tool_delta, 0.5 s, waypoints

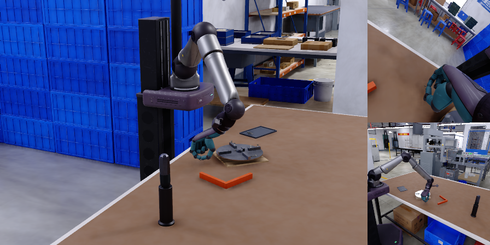R 57 667 1718, -5 99 -9, -89 -1 45, 0, tips 18 40 106, 19 53 108, 7 44 71, -10 41 63, -21 39 57. Base. Camera 682, 0 29 96, 100 1 0

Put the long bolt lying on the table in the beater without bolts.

R500500493500500499500t499501499i499500500m500500500r500500500l500500500 B500500500
